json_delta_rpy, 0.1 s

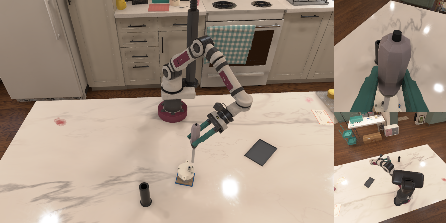R 449 60 242, 29 -81 -51, -94 -34 1, 32. Camera 1133 -48 964, -77 1 -64, 3 100 -2

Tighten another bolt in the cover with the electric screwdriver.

{"arm": {"position": {"x": 0.7, "y": 0.6, "z": -0.6}, "grip": 0.01}}
